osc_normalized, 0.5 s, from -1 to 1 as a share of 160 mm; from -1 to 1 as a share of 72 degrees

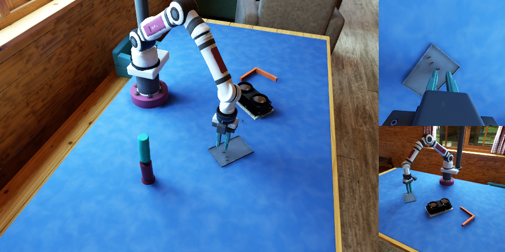R 392 -218 39, 0 0 -100, -99 14 0, 18. Camera 486 -901 814, -22 67 -71, 95 31 0

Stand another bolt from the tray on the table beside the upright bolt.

[0.130, -0.106, 0.013, 0.002, 0.000, 0.365, 0.55]
